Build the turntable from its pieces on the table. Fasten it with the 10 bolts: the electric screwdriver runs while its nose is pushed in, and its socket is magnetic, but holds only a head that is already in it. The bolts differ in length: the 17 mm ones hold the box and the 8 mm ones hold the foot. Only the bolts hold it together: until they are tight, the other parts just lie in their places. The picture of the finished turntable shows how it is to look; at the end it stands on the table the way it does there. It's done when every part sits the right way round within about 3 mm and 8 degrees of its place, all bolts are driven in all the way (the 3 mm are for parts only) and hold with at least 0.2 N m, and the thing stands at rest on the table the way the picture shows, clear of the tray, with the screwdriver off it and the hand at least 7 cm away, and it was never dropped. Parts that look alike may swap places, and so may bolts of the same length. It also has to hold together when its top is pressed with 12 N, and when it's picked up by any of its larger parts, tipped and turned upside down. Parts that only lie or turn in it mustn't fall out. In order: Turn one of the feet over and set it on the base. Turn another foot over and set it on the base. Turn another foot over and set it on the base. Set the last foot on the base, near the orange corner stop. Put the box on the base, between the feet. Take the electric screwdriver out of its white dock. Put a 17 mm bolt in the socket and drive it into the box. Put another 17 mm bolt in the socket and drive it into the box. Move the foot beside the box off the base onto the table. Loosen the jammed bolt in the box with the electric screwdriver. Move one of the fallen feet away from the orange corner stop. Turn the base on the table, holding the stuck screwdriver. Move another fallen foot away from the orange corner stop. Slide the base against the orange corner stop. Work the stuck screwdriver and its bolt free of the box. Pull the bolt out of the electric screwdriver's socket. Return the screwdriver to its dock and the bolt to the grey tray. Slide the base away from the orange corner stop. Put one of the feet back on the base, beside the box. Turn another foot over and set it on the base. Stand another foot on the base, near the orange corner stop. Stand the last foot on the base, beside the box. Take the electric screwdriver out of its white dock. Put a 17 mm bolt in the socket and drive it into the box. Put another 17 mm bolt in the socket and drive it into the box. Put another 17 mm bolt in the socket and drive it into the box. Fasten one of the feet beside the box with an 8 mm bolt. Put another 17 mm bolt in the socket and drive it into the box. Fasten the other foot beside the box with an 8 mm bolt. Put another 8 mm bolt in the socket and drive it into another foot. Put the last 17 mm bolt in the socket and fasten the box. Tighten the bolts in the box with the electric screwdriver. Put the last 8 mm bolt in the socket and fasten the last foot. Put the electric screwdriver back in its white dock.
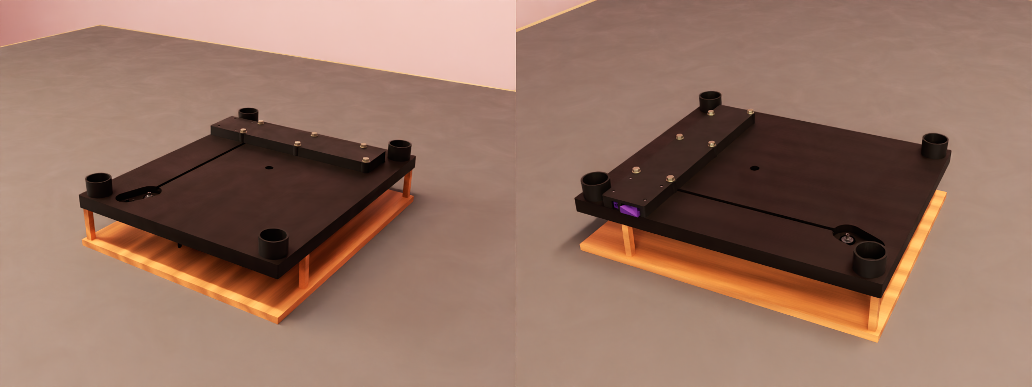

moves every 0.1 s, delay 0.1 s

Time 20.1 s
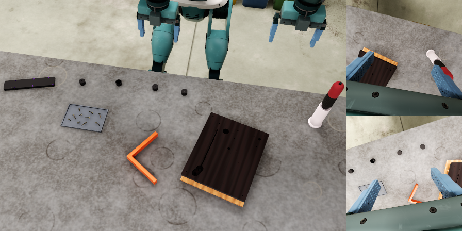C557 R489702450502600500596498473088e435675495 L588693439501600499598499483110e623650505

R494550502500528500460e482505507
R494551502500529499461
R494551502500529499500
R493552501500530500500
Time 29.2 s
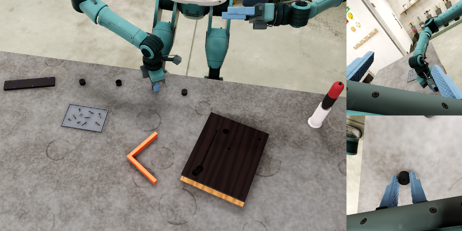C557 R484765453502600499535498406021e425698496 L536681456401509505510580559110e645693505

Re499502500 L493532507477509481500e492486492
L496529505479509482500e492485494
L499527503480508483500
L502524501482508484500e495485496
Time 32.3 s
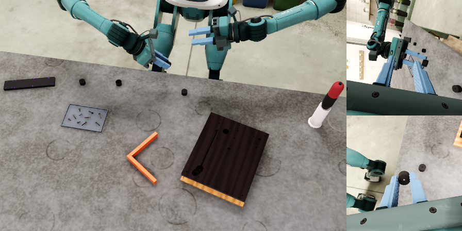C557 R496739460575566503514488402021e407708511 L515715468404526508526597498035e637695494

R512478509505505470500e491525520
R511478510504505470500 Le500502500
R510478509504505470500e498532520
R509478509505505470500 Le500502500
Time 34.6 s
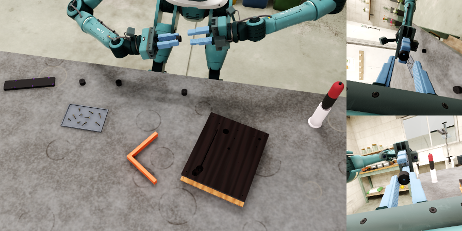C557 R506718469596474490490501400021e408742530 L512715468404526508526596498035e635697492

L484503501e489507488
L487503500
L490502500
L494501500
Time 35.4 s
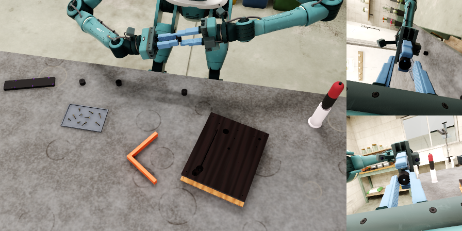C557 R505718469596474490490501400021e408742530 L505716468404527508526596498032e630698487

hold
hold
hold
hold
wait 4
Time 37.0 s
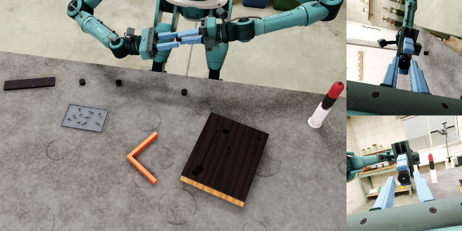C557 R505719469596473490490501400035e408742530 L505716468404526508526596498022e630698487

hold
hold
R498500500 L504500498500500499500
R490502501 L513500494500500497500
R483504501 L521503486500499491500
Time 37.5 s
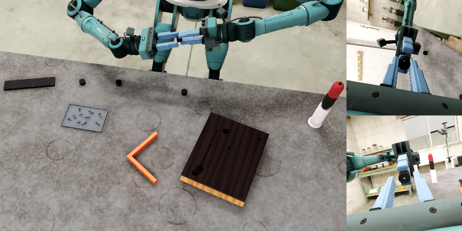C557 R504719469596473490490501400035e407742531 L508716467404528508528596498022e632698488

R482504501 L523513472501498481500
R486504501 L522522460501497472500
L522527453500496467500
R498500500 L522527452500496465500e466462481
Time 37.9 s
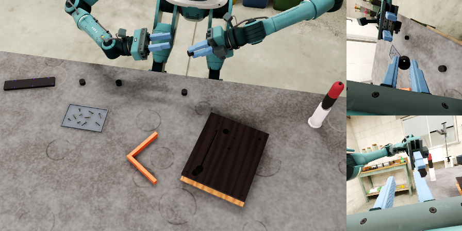C557 R498721469596473490490501400035e405741535 L517725452421561505561579501022e627686486

L523525451500496465500
L522523452500496466500
L523523452500496466500e444478479
L522522453500496466500
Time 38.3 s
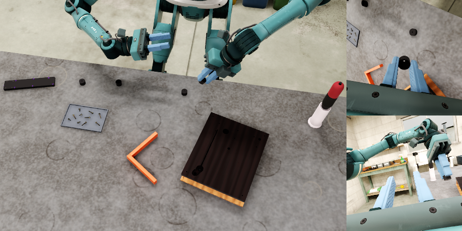C557 R498721469596473490490501400035e405741535 L527736431461592503592539506022e607674477

L520520457500497469500
L517521464500498474500
L512522476499499482500
L506523487499499490500
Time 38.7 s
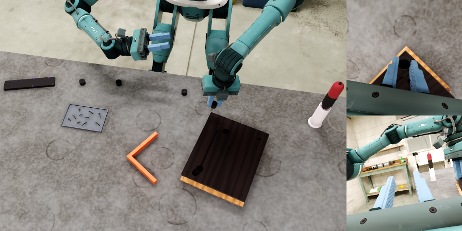C557 R498720469596473490490501400035e405741535 L535745415498600502600502509022e585675471

L502523495500500496500e494517494
L501519499
L500510501500500500500
hold
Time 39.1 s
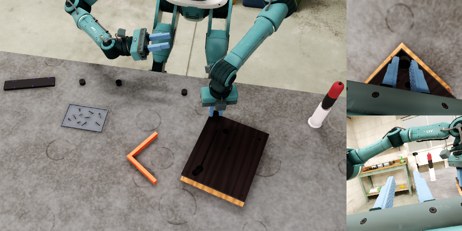C557 R498720469596473490490501400035e405741535 L536753414502600502600498509022e583680469

hold
L500500500
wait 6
L499501500
L497501500
L496502499
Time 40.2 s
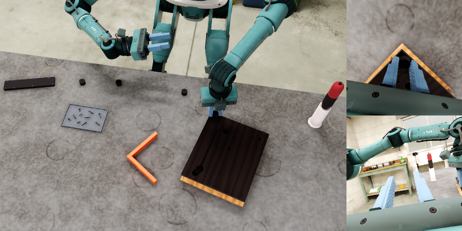C557 R498720469596473490490501400035e405741535 L536753414502600502600498510022e583680469

L497502499
L498502500
L499501500
hold
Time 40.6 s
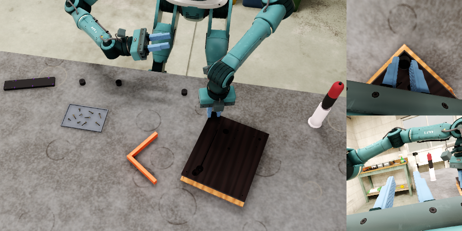C557 R498720469596473490490501400035e405741535 L535754414502600502600498510022e582681469

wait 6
L501500500500500500515
L501500500500500500508
hold
hold
hold
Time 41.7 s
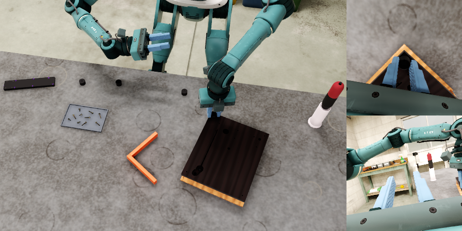C557 R498720469596473490490501400035e405741535 L535754414502600502600498510022e582681469

hold
hold
hold
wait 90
R502503498502501503500 L499494500
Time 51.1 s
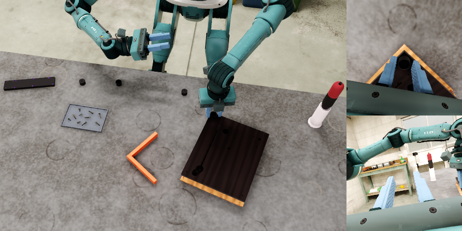C557 R498720469596473490490501400035e405741535 L535754414502600502600498510030e582681469

R505507495504502510500 L499484500
R508511491507504517500 L504477504
R510515488509506523500 L514476512
R511518487510506527500 L523480521
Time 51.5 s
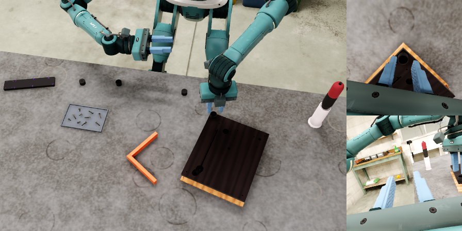C557 R501725466599498484484508402035e401731531 L537745416502600502600498510030e586676470

R510519487511507529500 L530488529
R509519487511507528500 L534495534500500500500
R508519486511508528500e507441469 L535496536
R508519486512508529500 L535495537
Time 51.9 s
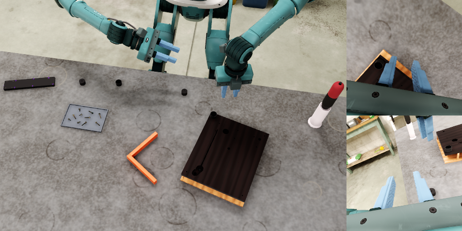C557 R506733460588541478470514406035e401709519 L551741430501600501600498510030e606670479

R506517486512508529500 L536495537
R506515487511507529500 L535494536
R505517489511507529500 L534496535e543507525
R505516489511508529500e546461470 L529497529500500500500
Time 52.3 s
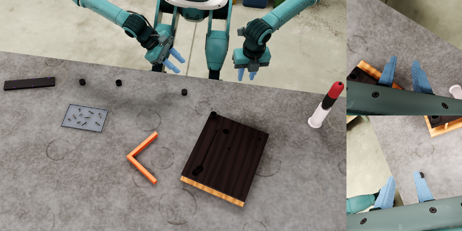C557 R509740454559578480454513412035e415686505 L566739446501600501600498509030e626672491

R505516489511508528500 L521499521
R505517490511507528500 L512499513
R506514490510507528500 L505499505
R506517492509506525500
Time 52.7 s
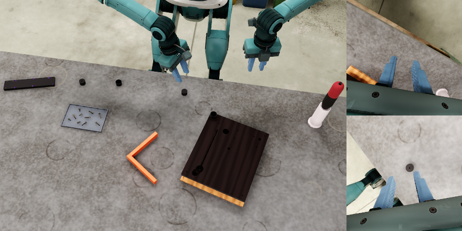C557 R511747449519598491440504420035e439677493 L572738452501600500600499509030e633674496

R504523493508505520500
R502525496505503513500
R502522500
R501516501500500501500
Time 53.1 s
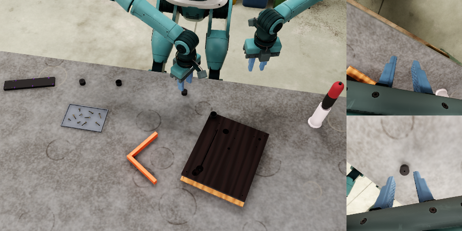C557 R513757447498600498436498423035e455680488 L572739452501600501600498509030e633674496

R500508501500500500500
hold
hold
hold
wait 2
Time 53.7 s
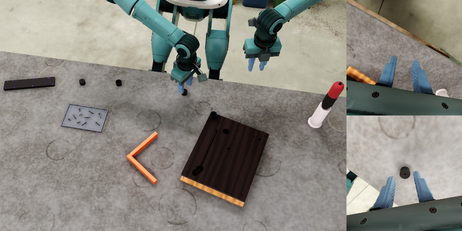C557 R513759448498600498436498423035e455681488 L572739452501600501600498509030e633674496

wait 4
R500501500
R500508499
R499514499
R499513500
R500509500
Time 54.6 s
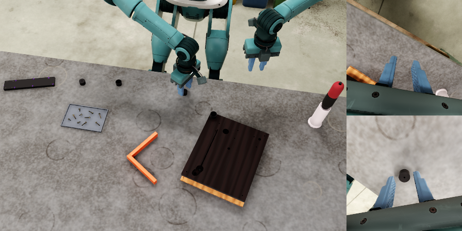C557 R513763447498600498436498423035e455684488 L572739452501600501600498509030e633674496

R500505499
hold
hold
R500500500500500500474
hold
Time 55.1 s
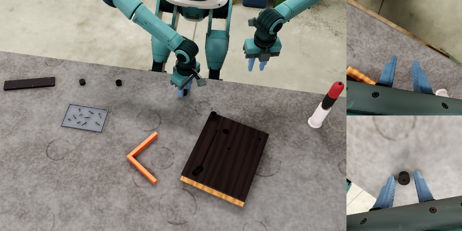C557 R513764447498600498436498423035e455685487 L572738452501600501600498509030e633674496

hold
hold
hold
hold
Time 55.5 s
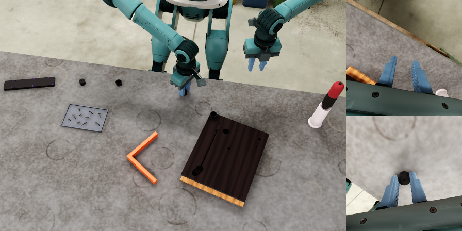C557 R513764447498600498436498423021e455685487 L572739452501600501600498509030e633674496

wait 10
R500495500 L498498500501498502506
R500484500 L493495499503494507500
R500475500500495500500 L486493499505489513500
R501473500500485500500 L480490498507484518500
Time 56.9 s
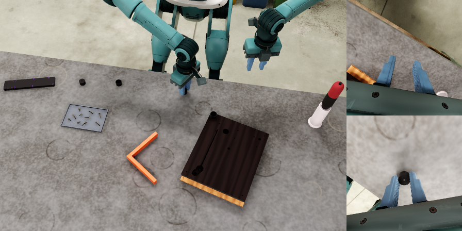C557 R513761447498600498436497423021e455683488 L571737452497600503599503513036e633674496

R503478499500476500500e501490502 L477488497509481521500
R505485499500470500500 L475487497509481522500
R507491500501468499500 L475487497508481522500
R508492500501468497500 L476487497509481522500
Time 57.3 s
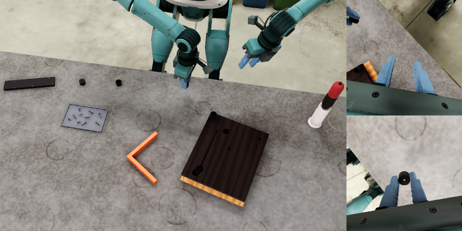C557 R514751447499600498471498404022e455680488 L559731450462592510584530544036e636679498

R510491501503471491500 L477486495509480522500
R513488502508479483500 L478486494508480522500
R515486503512488476500 L477485495508481523500
R515486503515498474500 L479485495508482522500
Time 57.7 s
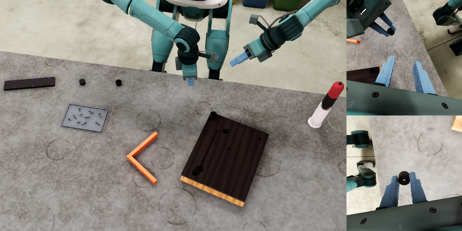C557 R518746447518598508509507401021e450686488 L549724447432573505553546571036e640685501

R514486503517506473500 L482486495508484519500
R514486503518510473500 L487491496506487514500
R512487502518512475500 L492495497503492509500
R512487501518514476500 L497497499501497504500
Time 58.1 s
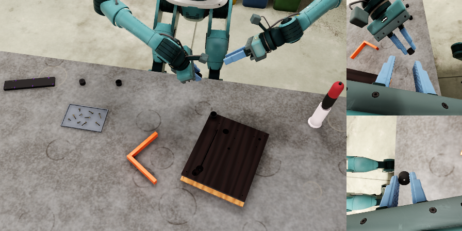C557 R524740449556578527507528404021e444698488 L542719445416554494524547585036e643689503

R511487500518515477500
R510487500518515477500 L499500501500500500500
R509486499518516477500
R508486498518515477500
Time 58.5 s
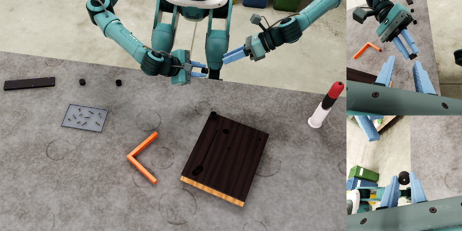C557 R529734449585545528500552415021e436712492 L542718445415552493522547585036e643689503

R508485497519515477500e487531512
R508485496519515477500 Le500497500
R507485496518516477500
R506486496517515477500 L500500500
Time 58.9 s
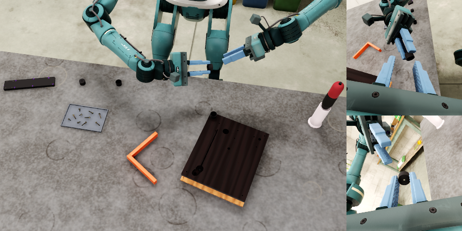C557 R532727447599506513504574433021e432726498 L542718445415552493522547585036e643688503

R505489496516513480500
R504492497512510484500
R502494498507507490500
R501497499504503495500
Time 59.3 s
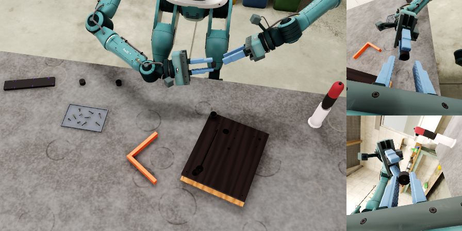C557 R534723446597478493515584448021e432738504 L542718445415552493522547585036e643688503

hold
hold
hold
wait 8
L497501500
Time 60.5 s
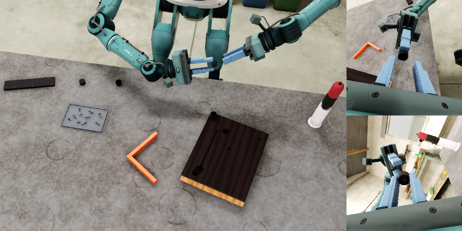C557 R534723445597476491517584449021e432739504 L542718445415552493522547585036e643688503

L491503498
L486505497
L486507498
L489506499
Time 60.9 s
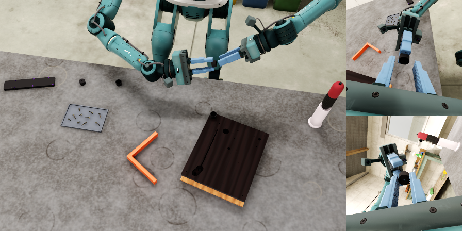C557 R534723445597476491517584449021e432739504 L537720444415552493522547585036e640687500

L491505500
L493504499
hold
hold
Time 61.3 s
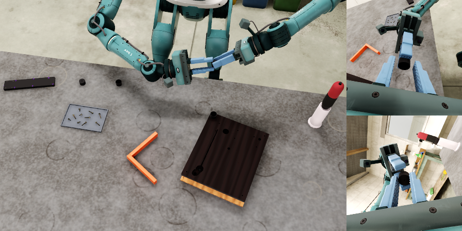C557 R534723445597476491517584449021e432739504 L534722444415552493522547585036e639687498

L500500500500500500474
hold
hold
hold
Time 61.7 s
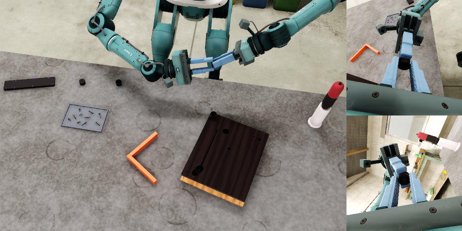C557 R534723445597476491517584449021e432739504 L534722444415552493522547585022e639687498

hold
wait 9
R500501501500500500515
R500501501500500500514
R500500500
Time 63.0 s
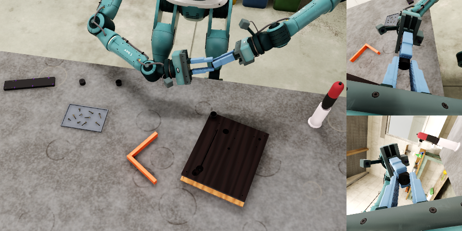C557 R534723446597476491517584449031e432739505 L534722444415552493522547585021e639687498

hold
hold
hold
R499500500 L502499500
R492502500 L510497498500500498500
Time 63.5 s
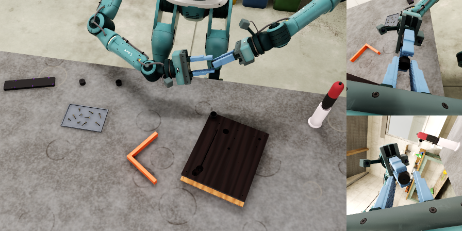C557 R534723445597476491517584449035e432739505 L534722444415552493522547585021e639687498

R484504501 L520496492499500494500
R481505501 L527506478498501483500e492485495
R485504501 L531517464497502473500
R491503500 L533521455497502468500
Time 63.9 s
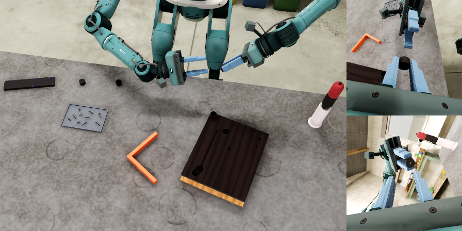C557 R528725446597476491516584449035e429740507 L543724437425566493531545584021e638685498

L534521453497502467500e464474472
L534520453496502467500
L534519454495502466500
L534520455495502466500e456496472
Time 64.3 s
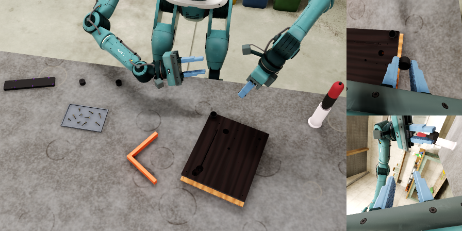C557 R527725446597476491517584449035e428740508 L560734415470595490554526580021e619673484

L534519455496502467500e455506472
L531518459496501470500
L527517463496501473500e459517478
L518519474497501480500
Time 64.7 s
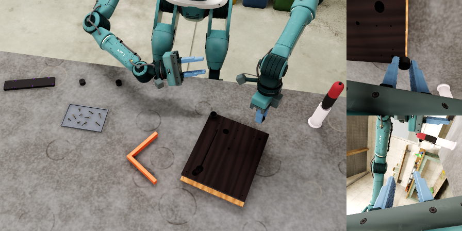C557 R527725446597476491517584449035e427740508 L574743397513598485563503578021e600678473

L510522486499501489500
L505521494499501495500
L502520499
L500513500
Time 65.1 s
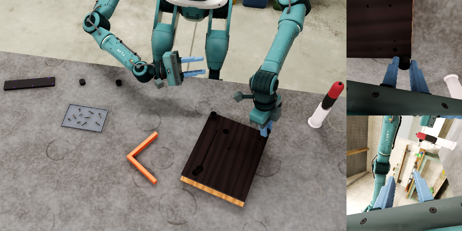C557 R527725446597476491517584449035e427740507 L577751393523596484564498577021e595683471

L500504500
hold
hold
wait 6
L499503500
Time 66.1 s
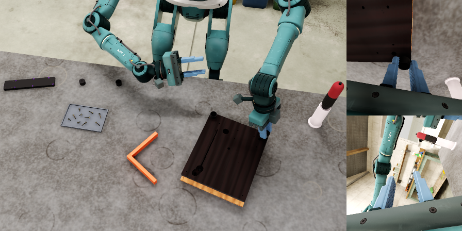C557 R527725446597476491517584449035e427740507 L577753393523596484564498577021e596684470

L498505500
L499504500
L500502500
hold
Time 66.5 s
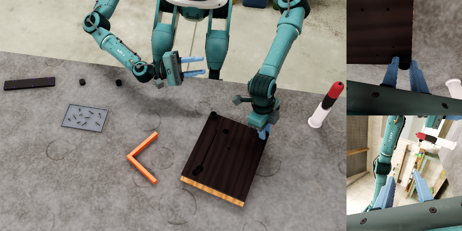C557 R527725446597476491517584449035e427740507 L576754393523596484564498577021e595685470

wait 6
L500501500500500500514
L500501500500500500508
hold
hold
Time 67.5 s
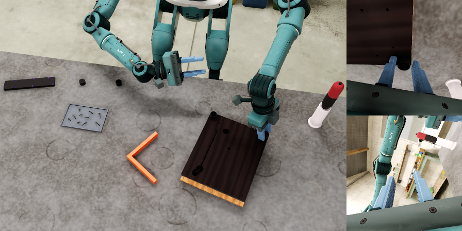C557 R527725446597476491517584449035e427740507 L576755393523596484564498577029e595685470

hold
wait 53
R496501500498499502500 L500497500
R485504502495496506500 L500487500
R472508505491493512500 L500478500
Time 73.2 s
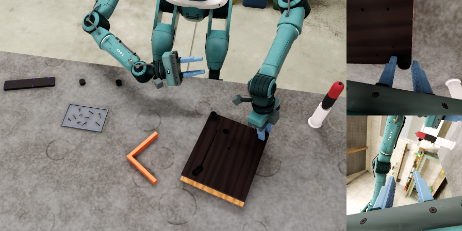C557 R524726446598479495515583447035e425738507 L576752393523596484564498577029e595684470

R459511507486489517500 L499475500
R450513509484486521500 L499480500
R447513509483485522500e481463498 L500490500
R446513510482484523500
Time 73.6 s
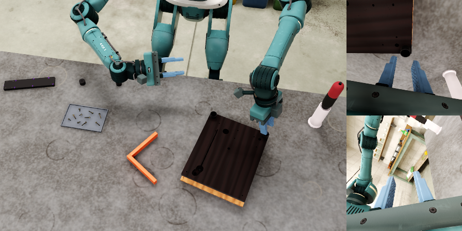C557 R506730450599505512504574433035e418728507 L576744393523596483564498577029e595681471

R445514509482484523500
R445514508482485523500
R445514508482485523500
R444513508482484523500
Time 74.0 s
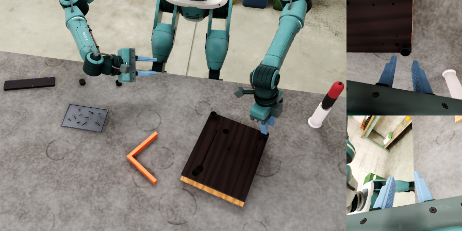C557 R482736453586543526499553415035e412715508 L576744393523596484564498577029e595680471

R443512507482484522500
R442511506482485522500e487477510
R441512505482485523500
R440511504482485523500
